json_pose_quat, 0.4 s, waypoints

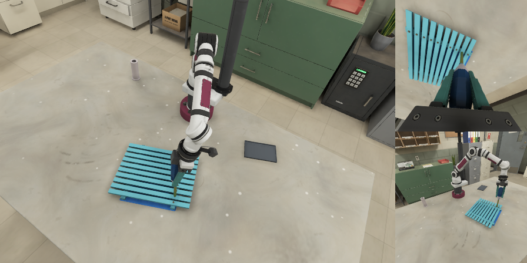R 454 191 159, 17 -19 -97, 77 64 1, 34. Camera 809 435 902, -59 -30 -75, -54 84 9
{"arm": {"position": [0.454, 0.191, 0.159], "rotation": [0.118, 0.419, 0.899, -0.048], "gripper": 0.034}}

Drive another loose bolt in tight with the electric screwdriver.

{"arm": {"position": [0.452, 0.190, 0.159], "rotation": [0.108, 0.554, 0.822, -0.071], "gripper": 0.000}}
